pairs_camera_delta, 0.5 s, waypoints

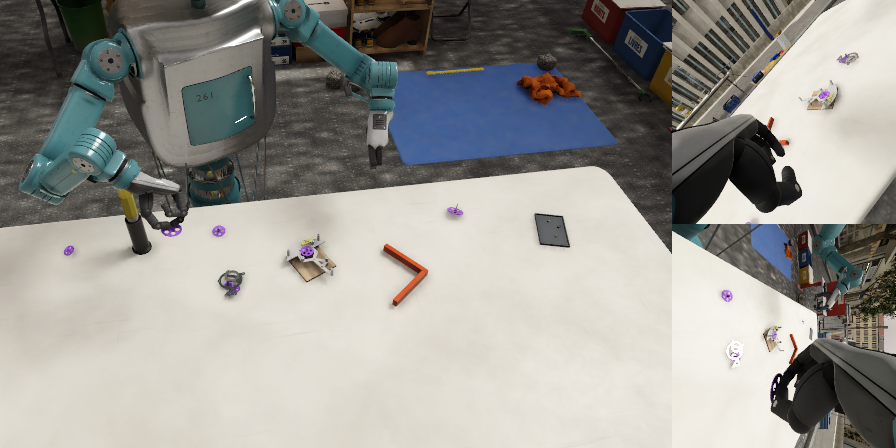R -341 11 1195, 24 94 24, 79 -33 51, 0, tips 17 38 106, 19 52 108, 6 44 67. L 94 -160 1490, -4 69 72, 0 -73 69, 9, tips 18 -30 106, 18 -65 108, 6 -43 74. Base. Camera 1876, 4 -69 -72

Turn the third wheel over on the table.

R: position x=+0 y=+0 z=+1 rotation rx=-0.1 ry=-0.1 rz=+0.1 thumb thumb_x=+1 thumb_y=+4 thumb_z=-2 index index_x=+0 index_y=-3 index_z=-2 middle middle_x=+0 middle_y=-1 middle_z=+0 | L: position x=+1 y=+0 z=+0 rotation rx=-0.2 ry=+0.0 rz=+0.1 grip=-1 thumb thumb_x=+0 thumb_y=+0 thumb_z=+0 index index_x=+0 index_y=+0 index_z=-1 middle middle_x=+0 middle_y=+0 middle_z=+0 | base forward=+28 left=+138 turn_left=-15.9
